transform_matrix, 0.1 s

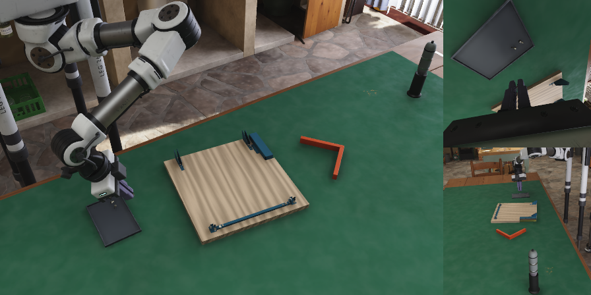R 586 -14 77, 4 43 -90, -86 48 19, 5. Base. Camera 1307 -289 896, -58 46 -67, 62 78 0
matrix: -0.516 -0.856 0.044 0.586 -0.762 0.481 0.434 -0.014 -0.393 0.190 -0.900 0.077; gripper: 0.005
base: 0.000 0.000 0.000

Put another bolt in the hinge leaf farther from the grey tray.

matrix: -0.253 -0.965 0.065 0.586 -0.892 0.259 0.370 -0.011 -0.374 0.036 -0.927 0.076; gripper: 0.006
